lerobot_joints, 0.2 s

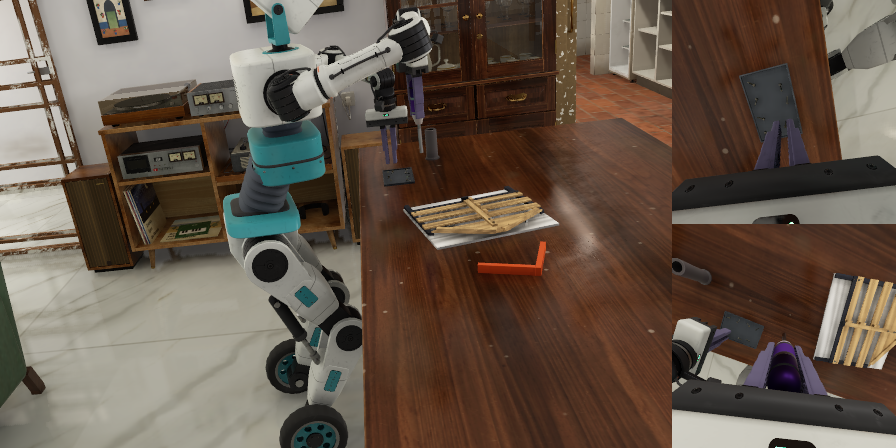R joints 109 17 -92 93 -72 93 76, 429 -28 236, 1 -1 -100, 0 -100 1, 35. L joints 85 44 -96 117 -99 83 145, 389 161 53, 1 0 -100, -95 33 -1, 12. Torso joints 311. Base. Camera -128 -1794 663, 14 92 -37, 97 -20 -13
{"right_j1.pos": 109.0, "right_j2.pos": 17.0, "right_j3.pos": -91.7, "right_j4.pos": 92.9, "right_j5.pos": -72.0, "right_j6.pos": 93.0, "right_j7.pos": 76.1, "right_grip.pos": 28, "left_j1.pos": 84.6, "left_j2.pos": 43.9, "left_j3.pos": -96.1, "left_j4.pos": 117.2, "left_j5.pos": -98.5, "left_j6.pos": 82.7, "left_j7.pos": 145.0, "left_grip.pos": 9, "t1.pos": 311.3, "forward.pos": 0.0, "left.pos": 0.0, "turn_left.pos": 0.0}

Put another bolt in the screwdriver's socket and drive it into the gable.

{"right_j1.pos": 109.1, "right_j2.pos": 17.0, "right_j3.pos": -91.6, "right_j4.pos": 92.9, "right_j5.pos": -71.9, "right_j6.pos": 93.1, "right_j7.pos": 76.1, "right_grip.pos": 0, "left_j1.pos": 82.7, "left_j2.pos": 43.7, "left_j3.pos": -96.8, "left_j4.pos": 116.8, "left_j5.pos": -100.7, "left_j6.pos": 81.7, "left_j7.pos": 150.2, "left_grip.pos": 9, "t1.pos": 311.4, "forward.pos": 0.0, "left.pos": 0.0, "turn_left.pos": 0.0}
